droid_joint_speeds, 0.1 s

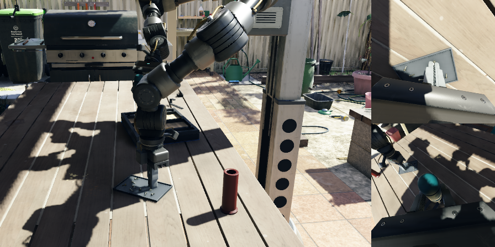R joints 77 4 -116 97 -13 -35 -81, 489 152 207, 38 66 -64, 87 -50 0, 36. L joints 55 54 -95 71 -52 -8 132, 448 501 15, 0 0 -100, -46 89 0, 2. Torso joints 865. Base. Camera 453 1438 543, -10 -93 -34, -99 10 2

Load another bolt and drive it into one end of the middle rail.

[-0.01, 0.00, -0.01, -0.02, 0.02, 0.01, -0.02, 1.00, 0.00, 0.00, 0.00, 0.00, 0.00, 0.00, 0.00, 0.96, 0.000, 0.000, 0.000, 0.00]
